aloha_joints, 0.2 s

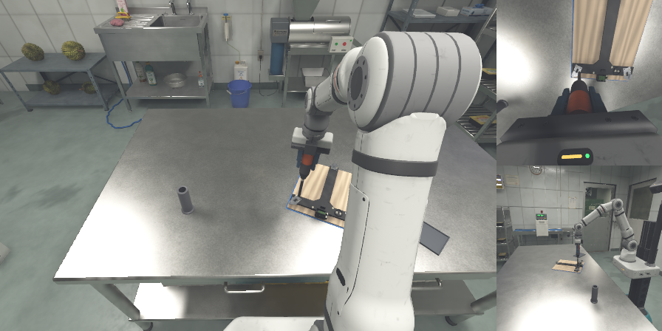R joints 4 23 104 0 53 12, 570 -31 206, 0 0 -100, -27 -96 0, 36. Torso joints 455. Base. Head 0 43. Camera 7 151 731, 73 1 -69, 1 -100 0
[0.061, 0.399, 1.809, -0.001, 0.932, 0.210, 0.32, 0.455, 0.000, 0.000, 0.000, 0.008, 0.756]

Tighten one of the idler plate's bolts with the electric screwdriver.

[0.061, 0.407, 1.823, -0.001, 0.910, 0.210, 0.00, 0.455, 0.000, 0.000, 0.000, 0.009, 0.756]
